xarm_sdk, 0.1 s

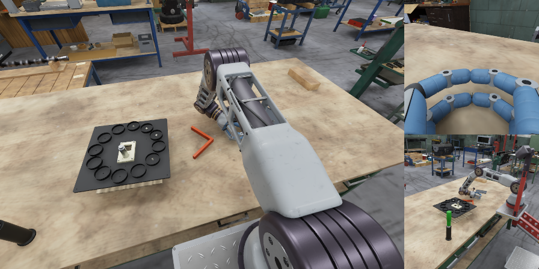R 742 -166 23, -79 -56 -25, -58 81 0, 0, tips 19 -7 130, 18 6 130, -18 8 131, -18 -8 131. Base. Head -16 48. Camera 290 168 614, 64 -18 -74, -27 -96 0
arm.set_servo_cartesian([742.5, -166.5, 22.9, 179.8, -75.4, -144.2])
arm.set_gripper_position(0)
arm.move_thumb(18.8, -7.3, 130.0)
arm.move_index(18.4, 5.6, 129.7)
arm.move_middle(-18.4, 8.0, 131.1)
arm.move_ring(-18.4, -8.2, 131.1)
base.move(0.0, 0.0, 0.0)
head.move(-15.9, 48.0)

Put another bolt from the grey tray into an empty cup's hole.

arm.set_servo_cartesian([742.6, -166.4, 22.6, 179.8, -75.4, -144.2])
arm.move_thumb(18.8, -5.7, 129.3)
arm.move_index(18.4, 3.2, 128.4)
arm.move_middle(-18.4, 4.1, 128.1)
arm.move_ring(-18.4, -4.1, 128.2)
